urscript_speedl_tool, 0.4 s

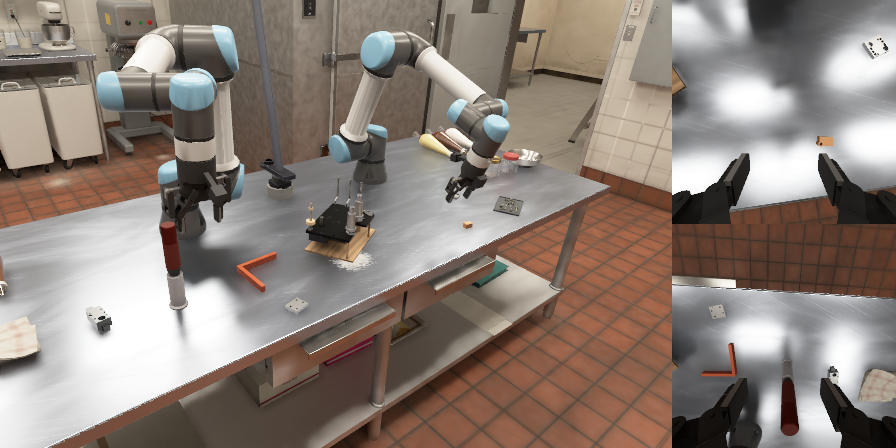R -268 468 891, -5 100 6, -75 0 -66, 75. L 433 630 1441, -18 94 31, 86 0 51, 71. Camera 775, 2 46 89, 100 -4 0

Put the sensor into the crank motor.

speedl(in_tool([-0.106, 0.151, 0.144, 0.00, -0.05, -0.06]), a=5) # right
rq_move(30) # right
speedl(in_tool([-0.067, 0.144, 0.116, -0.04, 0.30, 0.10]), a=5) # left
rq_move(42) # left
